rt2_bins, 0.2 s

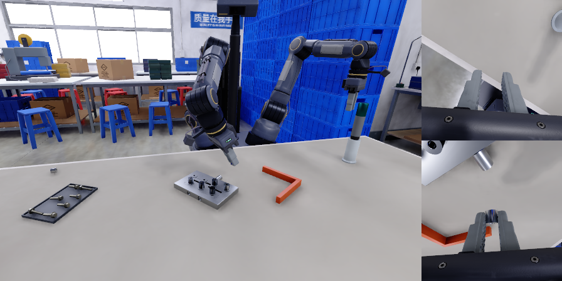R 487 -168 63, -10 46 -88, -98 -20 0, 15. L 332 401 172, 1 0 -100, 50 -86 1, 25. Base. Camera 1078 -380 369, -91 21 -36, 23 97 0

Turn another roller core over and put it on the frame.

0 136 96 128 159 134 113 235 128 128 128 128 128 128 196 128 128 128
